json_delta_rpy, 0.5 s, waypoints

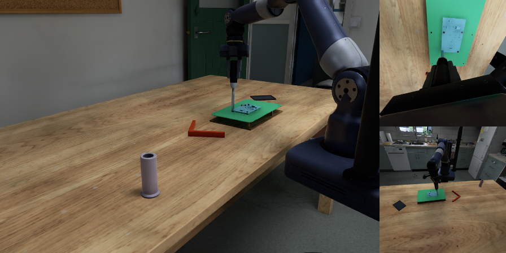R 602 -33 181, -13 11 -99, -79 -62 3, 28. Base. Camera -385 862 417, 78 -53 -33, -57 -82 -1

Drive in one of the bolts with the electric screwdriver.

{"arm": {"position": {"x": -16.5, "y": 14.7, "z": 0.9}, "rotation": {"roll": -6.1, "pitch": -6.4, "yaw": 0.4}, "grip": 0.00}, "base": {"forward": -0.1, "left": 0.1, "turn_left": 0.0}}
